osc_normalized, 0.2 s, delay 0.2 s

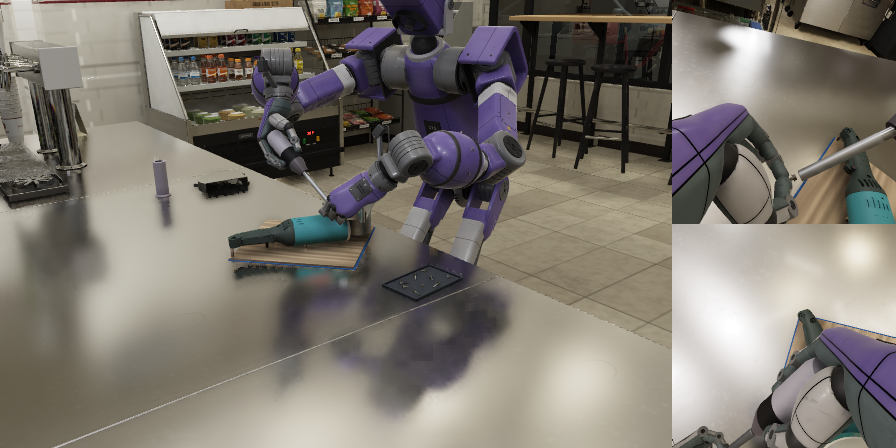R 616 -17 245, 10 80 -59, 34 -59 -73, 29, tips 15 24 124, 24 68 126, 6 69 124, -10 44 56. L 627 116 143, -33 -68 -66, -95 23 23, 0, tips 18 -40 106, 19 -52 108, 6 -45 63, -10 -43 56. Base. Camera 1572 925 572, -72 -61 -34, -64 77 -2

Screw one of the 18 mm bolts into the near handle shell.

[0.000, 0.000, 0.000, 0.000, 0.000, 0.000, 0.70, 0.000, 0.000, 0.000, 0.002, 0.008, 0.006, 0.000, 0.000, 0.000, 0.000, 0.000, 0.000, 0.000, 0.000, 0.000, 0.000, 0.000, 0.000, 1.00, 0.000, 0.000, 0.000, 0.000, 0.000, 0.000, 0.000, 0.000, 0.000, 0.000, 0.000, 0.000, 0.000, 0.000, 0.000]
